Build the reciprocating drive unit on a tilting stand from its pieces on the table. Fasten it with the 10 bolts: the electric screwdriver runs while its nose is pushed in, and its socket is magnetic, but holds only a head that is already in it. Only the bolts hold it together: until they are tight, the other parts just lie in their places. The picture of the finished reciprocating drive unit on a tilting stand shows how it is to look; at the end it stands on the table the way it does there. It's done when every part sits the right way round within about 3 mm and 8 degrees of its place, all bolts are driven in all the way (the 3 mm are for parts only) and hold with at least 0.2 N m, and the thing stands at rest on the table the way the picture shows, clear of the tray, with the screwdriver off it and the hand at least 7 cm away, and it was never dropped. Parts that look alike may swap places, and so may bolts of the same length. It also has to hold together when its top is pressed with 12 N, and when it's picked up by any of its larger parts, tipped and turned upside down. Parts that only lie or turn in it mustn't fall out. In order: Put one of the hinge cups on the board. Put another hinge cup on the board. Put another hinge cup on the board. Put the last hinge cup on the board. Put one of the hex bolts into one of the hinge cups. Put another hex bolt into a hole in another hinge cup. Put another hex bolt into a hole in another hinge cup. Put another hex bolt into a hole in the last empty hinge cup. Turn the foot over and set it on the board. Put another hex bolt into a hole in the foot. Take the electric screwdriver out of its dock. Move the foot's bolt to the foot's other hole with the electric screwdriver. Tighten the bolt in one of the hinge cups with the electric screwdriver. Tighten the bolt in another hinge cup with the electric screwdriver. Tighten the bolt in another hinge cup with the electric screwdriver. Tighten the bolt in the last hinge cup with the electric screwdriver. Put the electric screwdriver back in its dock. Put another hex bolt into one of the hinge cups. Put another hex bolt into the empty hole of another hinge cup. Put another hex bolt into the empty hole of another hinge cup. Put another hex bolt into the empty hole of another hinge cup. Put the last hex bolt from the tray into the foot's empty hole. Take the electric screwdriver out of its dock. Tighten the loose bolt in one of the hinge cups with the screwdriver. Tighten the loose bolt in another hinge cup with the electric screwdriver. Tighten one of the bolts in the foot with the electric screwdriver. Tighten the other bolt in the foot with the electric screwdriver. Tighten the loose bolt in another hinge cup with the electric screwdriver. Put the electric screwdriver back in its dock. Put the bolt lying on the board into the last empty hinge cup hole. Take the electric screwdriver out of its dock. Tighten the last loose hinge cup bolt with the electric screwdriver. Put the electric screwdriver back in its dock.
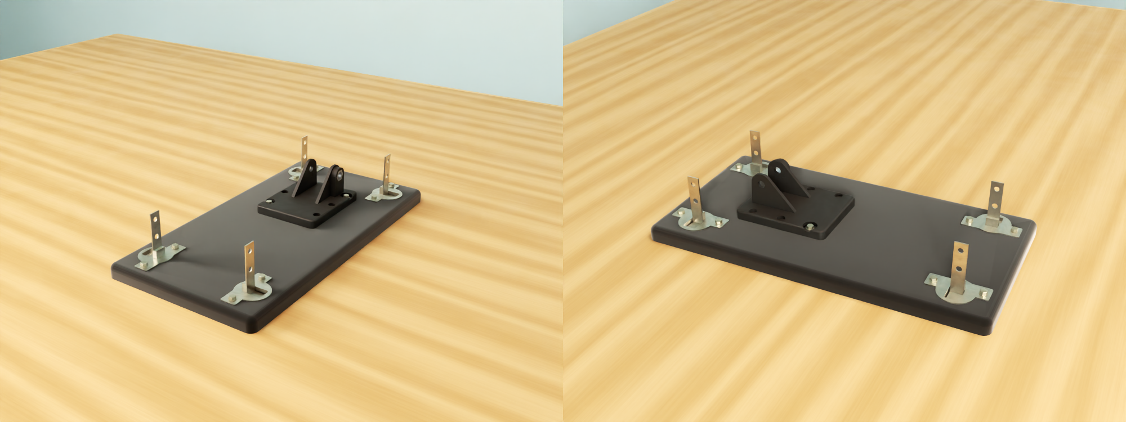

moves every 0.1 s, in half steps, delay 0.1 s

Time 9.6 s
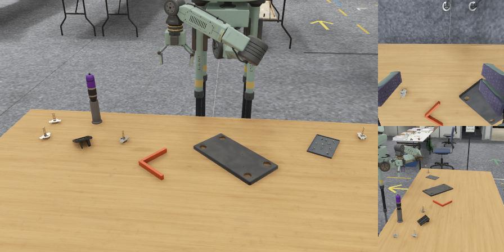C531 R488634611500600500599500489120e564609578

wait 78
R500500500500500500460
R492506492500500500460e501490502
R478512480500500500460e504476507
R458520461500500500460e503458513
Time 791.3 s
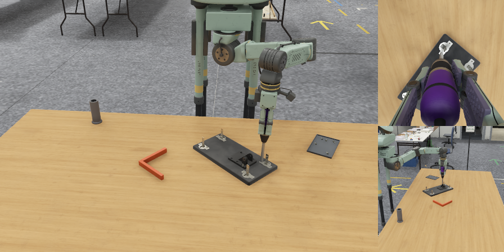C531 R569657514500600501476501403035e617612588

hold
hold
hold
hold
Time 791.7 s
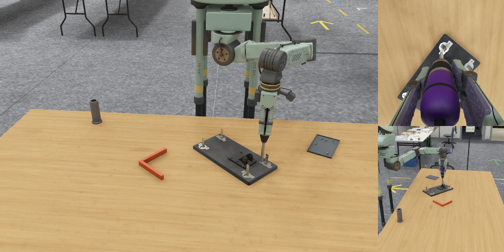C531 R569657514500600501476501403035e617612588

hold
hold
hold
hold
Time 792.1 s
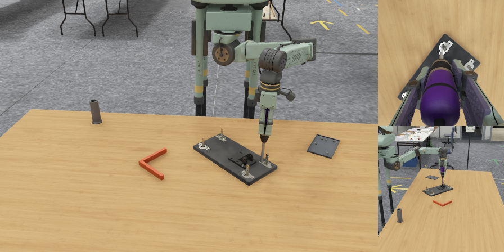C531 R569657514500600501476501403035e617612588

hold
hold
hold
hold
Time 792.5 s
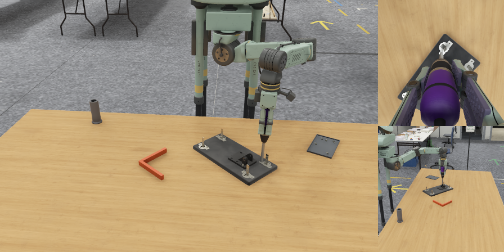C531 R569657514500600501476501403035e617612588

hold
hold
hold
hold
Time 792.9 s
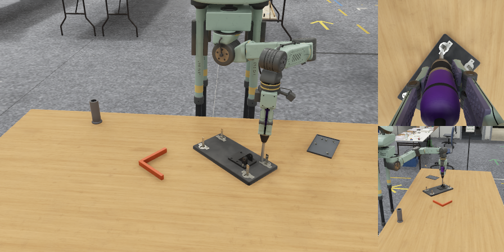C531 R569657514500600501476501403035e617612588

hold
hold
hold
hold
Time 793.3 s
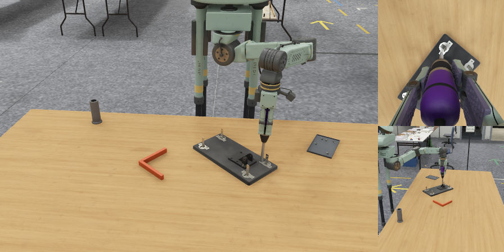C531 R569657514500600501476501403035e617612588

hold
hold
hold
hold
